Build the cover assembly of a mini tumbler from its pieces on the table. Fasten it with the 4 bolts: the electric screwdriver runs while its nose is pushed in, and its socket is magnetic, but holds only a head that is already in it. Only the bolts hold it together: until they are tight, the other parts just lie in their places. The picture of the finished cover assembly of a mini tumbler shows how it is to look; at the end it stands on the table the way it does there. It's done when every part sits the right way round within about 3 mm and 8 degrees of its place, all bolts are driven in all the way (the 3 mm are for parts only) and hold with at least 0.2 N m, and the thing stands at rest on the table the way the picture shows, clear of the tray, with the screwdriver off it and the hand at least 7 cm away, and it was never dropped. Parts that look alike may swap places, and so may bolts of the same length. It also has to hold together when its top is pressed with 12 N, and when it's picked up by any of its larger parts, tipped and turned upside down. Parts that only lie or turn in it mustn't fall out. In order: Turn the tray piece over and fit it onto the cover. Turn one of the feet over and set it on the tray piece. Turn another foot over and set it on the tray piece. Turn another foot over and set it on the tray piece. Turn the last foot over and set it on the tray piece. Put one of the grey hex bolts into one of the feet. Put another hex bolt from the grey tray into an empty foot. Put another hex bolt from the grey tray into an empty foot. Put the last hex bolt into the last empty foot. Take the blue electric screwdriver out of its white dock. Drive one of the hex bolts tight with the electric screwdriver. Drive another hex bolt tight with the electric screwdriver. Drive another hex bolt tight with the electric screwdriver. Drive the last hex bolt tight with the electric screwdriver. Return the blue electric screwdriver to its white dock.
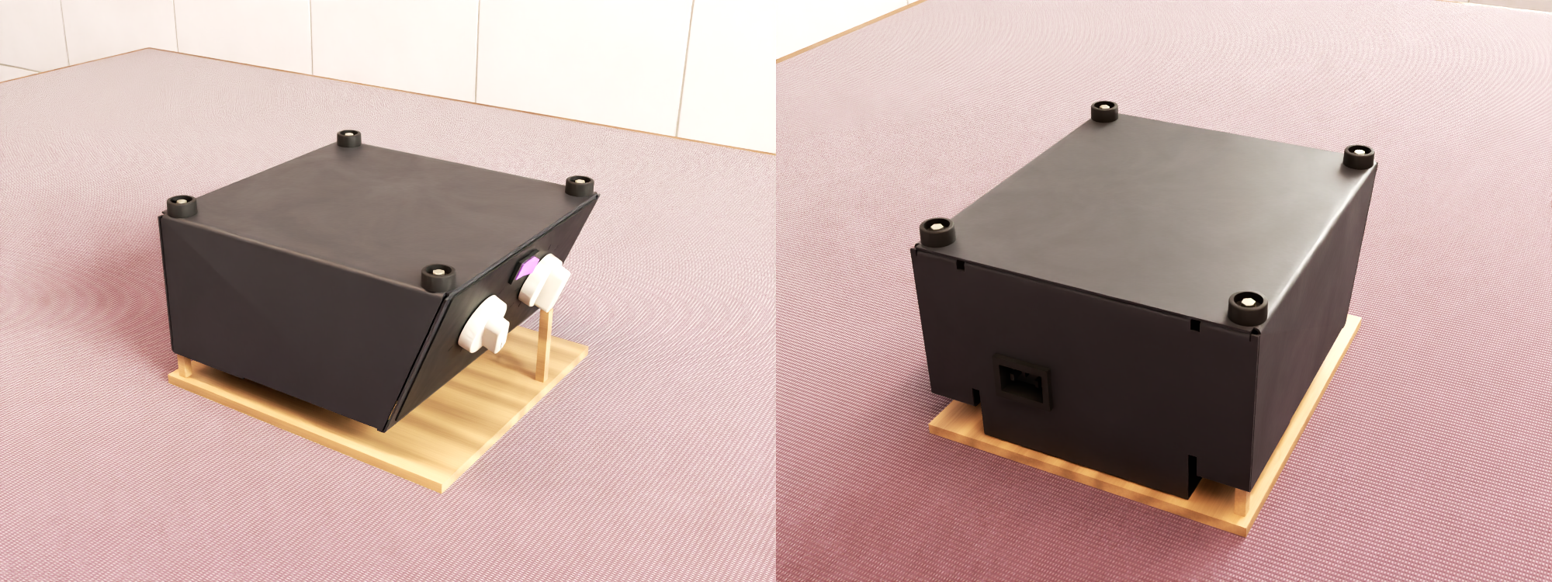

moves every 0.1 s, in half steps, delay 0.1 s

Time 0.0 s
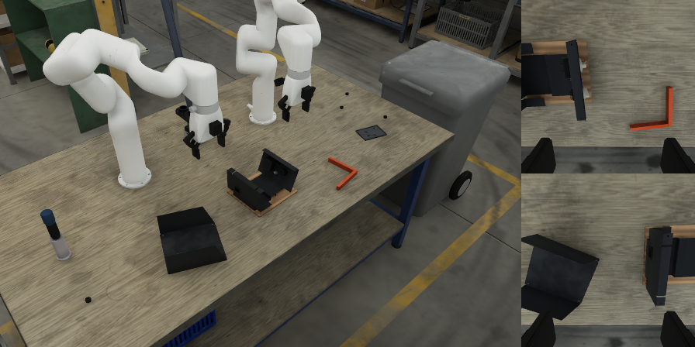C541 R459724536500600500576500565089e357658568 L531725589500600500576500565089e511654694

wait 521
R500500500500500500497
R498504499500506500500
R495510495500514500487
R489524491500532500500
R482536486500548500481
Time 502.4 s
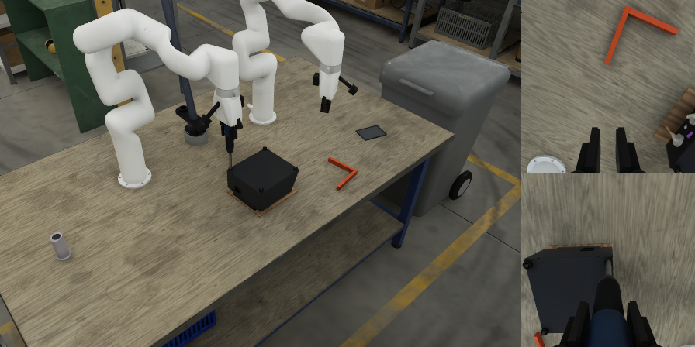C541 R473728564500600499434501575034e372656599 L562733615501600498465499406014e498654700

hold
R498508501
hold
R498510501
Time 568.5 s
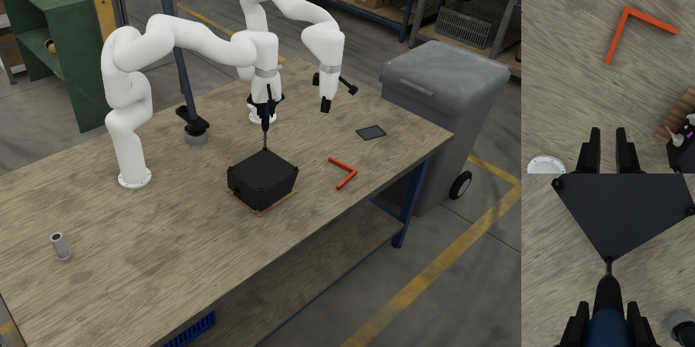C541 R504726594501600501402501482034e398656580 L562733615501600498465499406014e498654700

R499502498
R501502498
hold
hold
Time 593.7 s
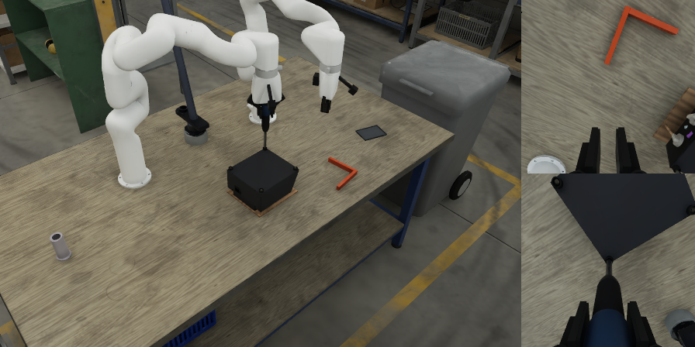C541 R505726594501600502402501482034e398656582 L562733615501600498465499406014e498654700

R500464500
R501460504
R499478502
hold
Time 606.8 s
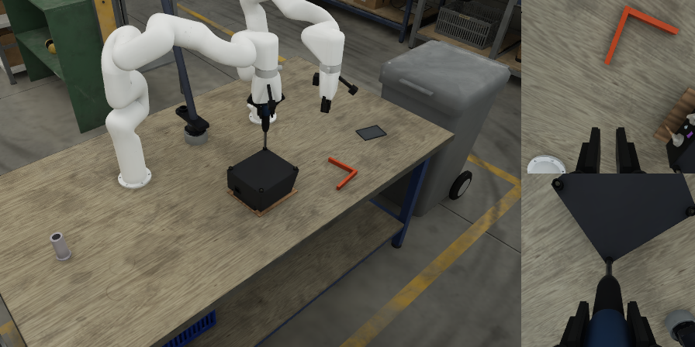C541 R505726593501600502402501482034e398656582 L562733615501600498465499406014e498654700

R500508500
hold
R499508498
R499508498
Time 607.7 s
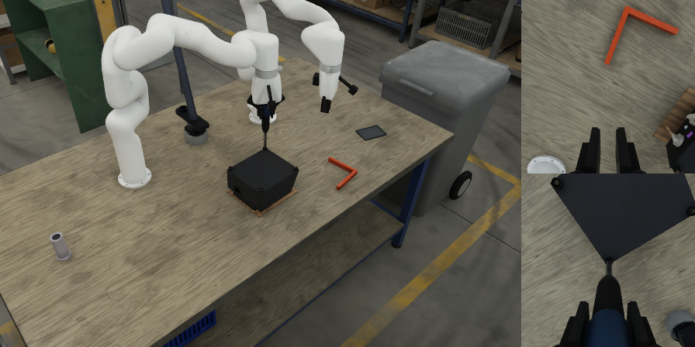C541 R505726593501600502402501482034e398656582 L562733615501600498465499406014e498654700

hold
R499508498
hold
hold
hold
hold
R499510498
hold
hold
hold
hold
hold
hold
hold
hold
hold
hold
hold
hold
R499508498
hold
hold
hold
hold
hold
R499510498
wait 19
R501508498
hold
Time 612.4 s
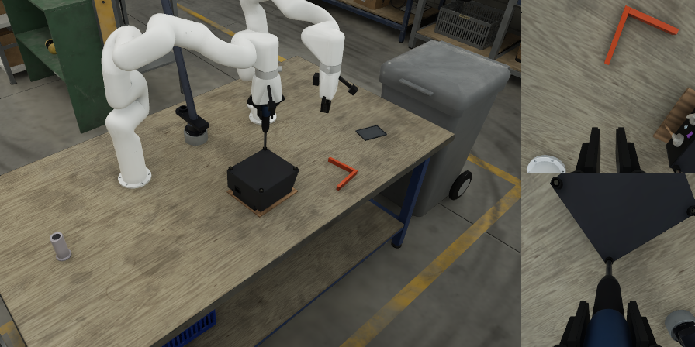C541 R505727593501600502402501482034e398656581 L562733615501600498465499406014e498654700

R501510498
hold
R502510499
hold
R501508502
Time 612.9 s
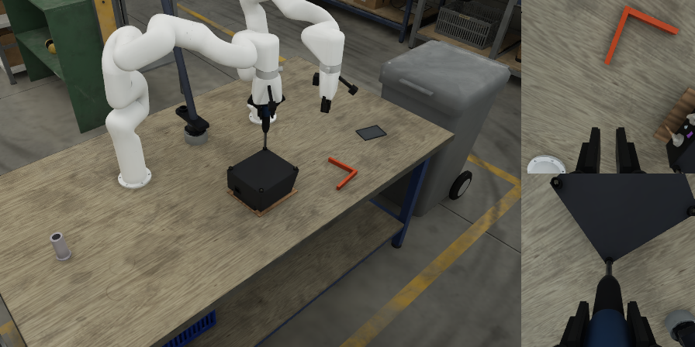C541 R505727593500600502402501482034e399656581 L562733615501600498465499406014e498654700

R498508501
R496510501
R496510499
hold
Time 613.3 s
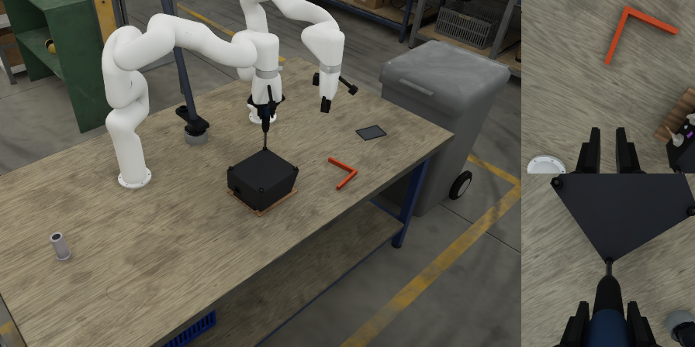C541 R505727593501600501402501482034e398656582 L562733615501600498465499406014e498654700

R499508496
hold
R501510496
hold
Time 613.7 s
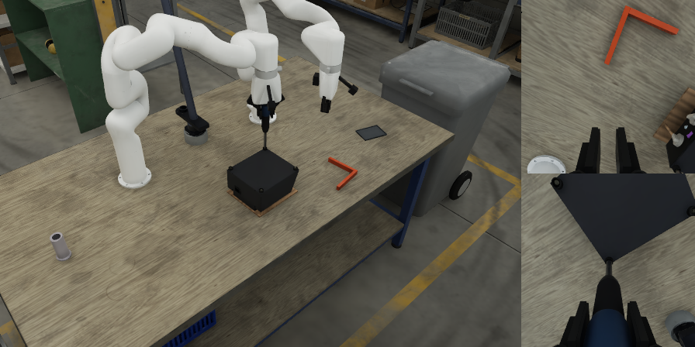C541 R504727593501600502402502482034e398656582 L562733615501600498465499406014e498654700

R503510497
R501508498
R499510498
R498508499
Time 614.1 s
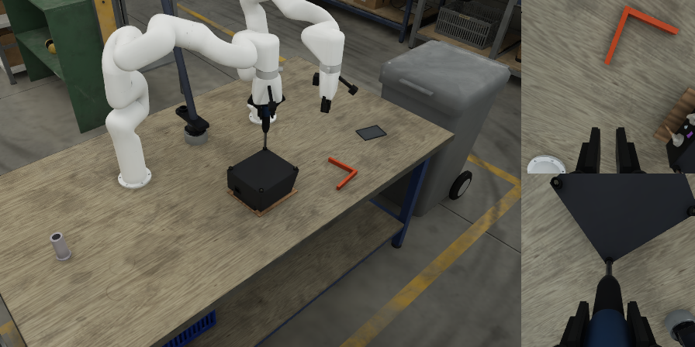C541 R505727593501600502402501482034e398656581 L562733615501600498465499406014e498654700

hold
hold
hold
hold
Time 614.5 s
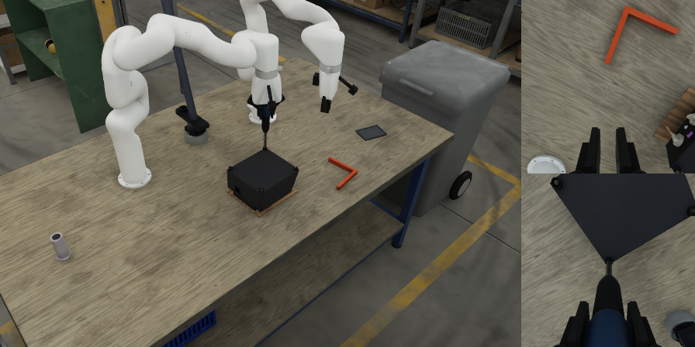C541 R505727593501600502402501482034e398656581 L562733615501600498465499406014e498654700

hold
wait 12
R501510498
R503510495
hold
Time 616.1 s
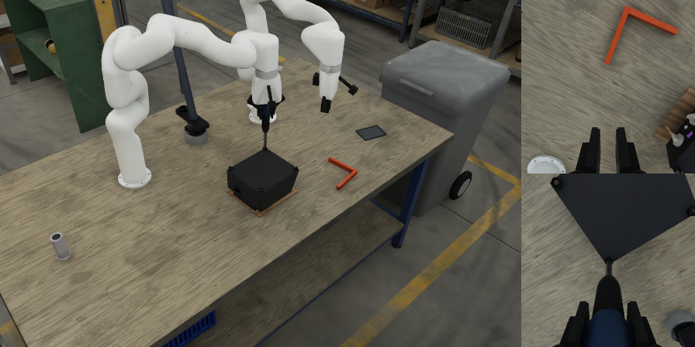C541 R505727593501600502402501482034e399656581 L562733615501600498465499406014e498654700

R501508498
hold
R501510502
R499510502
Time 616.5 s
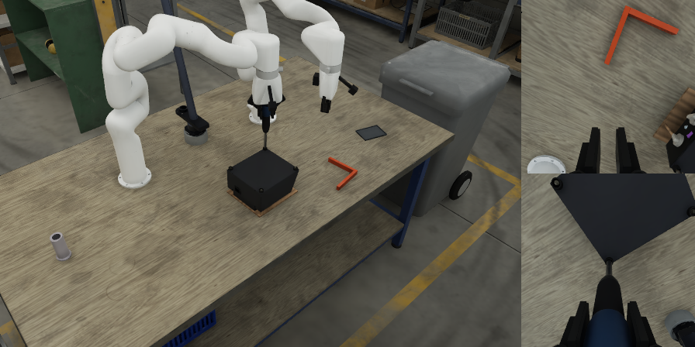C541 R505727593500600502402501482034e399656581 L562733615501600498465499406014e498654700

R497508503
R496508501
R496510499
R496510495
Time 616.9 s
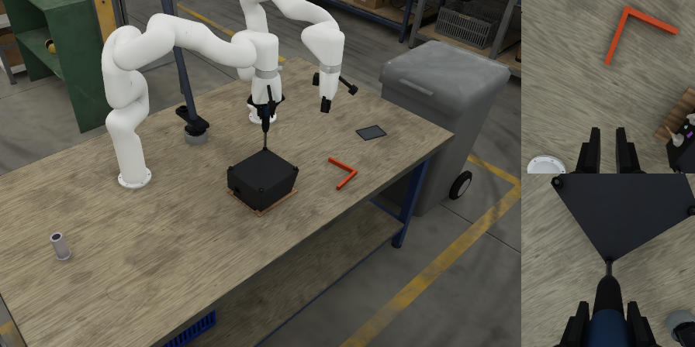C541 R505727594501600502402502482034e398656582 L562733615501600498465499406014e498654700

hold
R500510494
hold
R503510495
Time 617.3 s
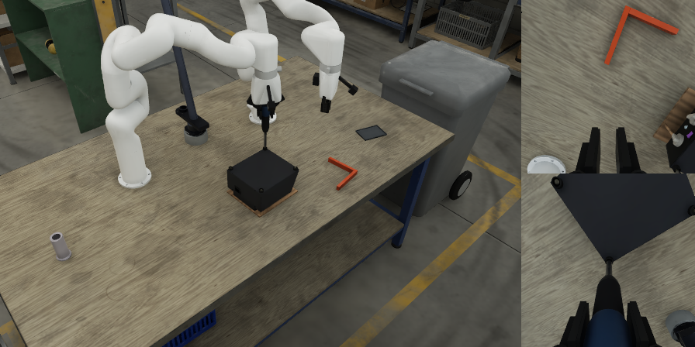C541 R505727593501600503402502482034e398656581 L562733615501600498465499406014e498654700

hold
hold
R498508499
hold
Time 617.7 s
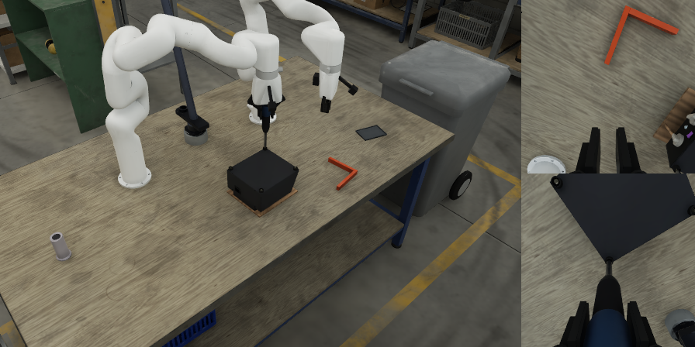C541 R505727593501600503402501482034e398656581 L562733615501600498465499406014e498654700

hold
R499510496
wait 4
R499506496
R499498496
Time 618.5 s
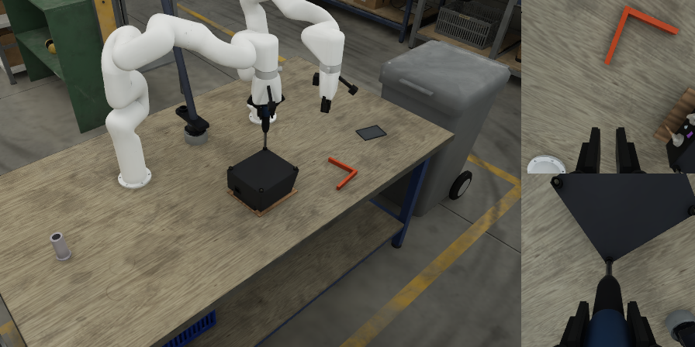C541 R505727593501600502402502482034e398656582 L562733615501600498465499406014e498654700

R499486496
R499474498
R501464502
R502462508499498498500
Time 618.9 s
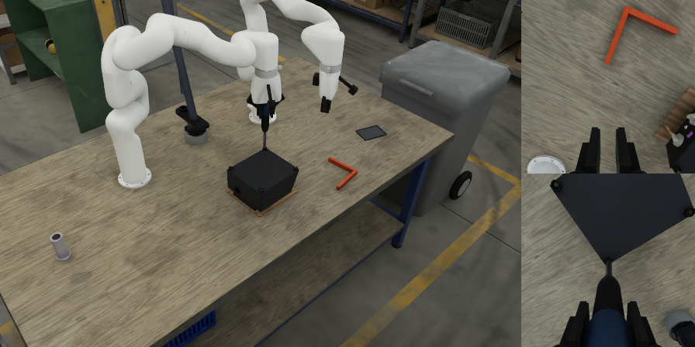C541 R504724593501600501402501482034e398656582 L562733615501600498465499406014e498654700

R499476504
hold
R501494502
hold
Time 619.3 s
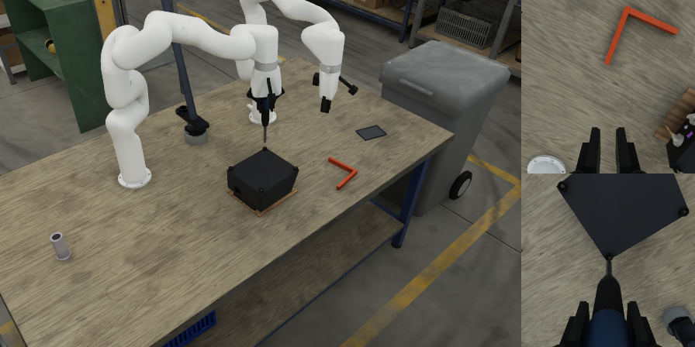C541 R504720593501600501402502481034e397656582 L562733615501600498465499406014e498654700

hold
hold
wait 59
R499502498
R499506498
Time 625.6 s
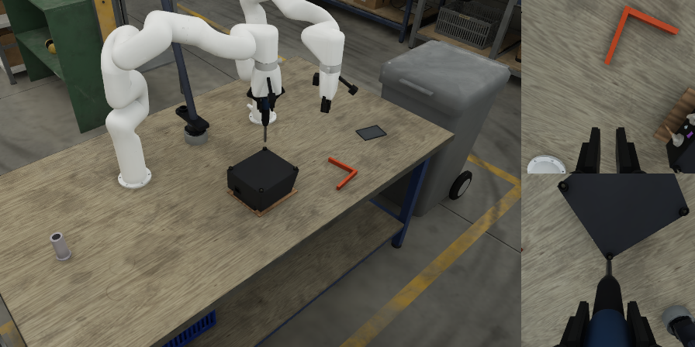C541 R504720594501600501402502481034e397656582 L562733615501600498465499406014e498654700

R499512498
R501516496
R501518496
R499516496
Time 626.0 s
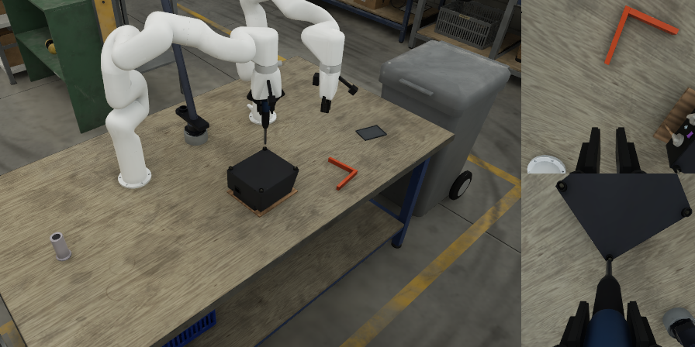C541 R504723593501600501402501481034e397656582 L562733615501600498465499406014e498654700

R500510500
R498506501
R499504502
hold
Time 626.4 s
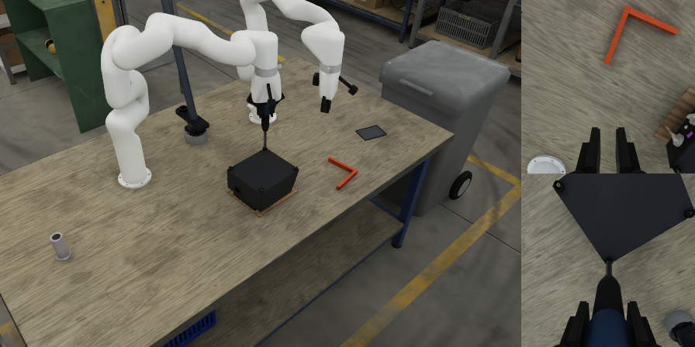C541 R504725593501600501402502481034e397656582 L562733615501600498465499406014e498654700

hold
R500498500
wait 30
R498496501
R498496499
hold
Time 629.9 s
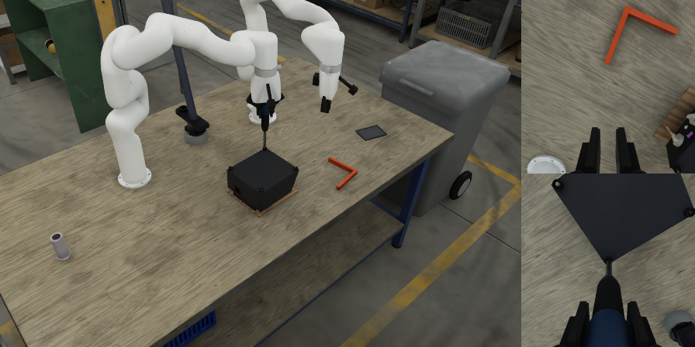C541 R504725593501600501402502481034e397656582 L562733615501600498465499406014e498654700

hold
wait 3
R500500500
R500502500
R500504500
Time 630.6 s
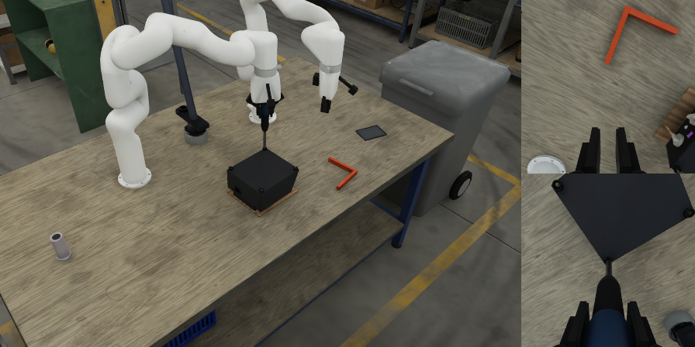C541 R504725593501600501402502481034e397656582 L562733615501600498465499406014e498654700

R500504500
R501502502
R502502501
R502502501
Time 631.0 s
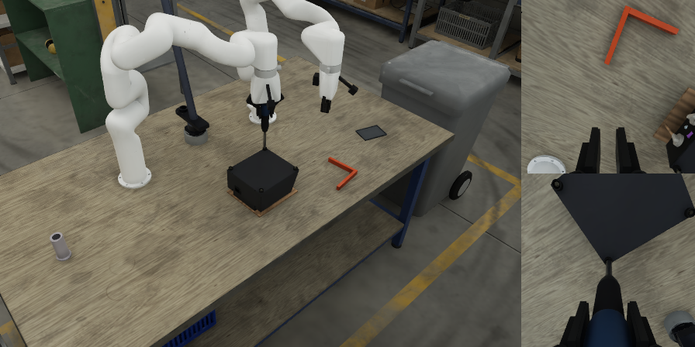C541 R504726593502600501402502481034e397656582 L562733615501600498465499406014e498654700

R504502501
R502500501
hold
hold
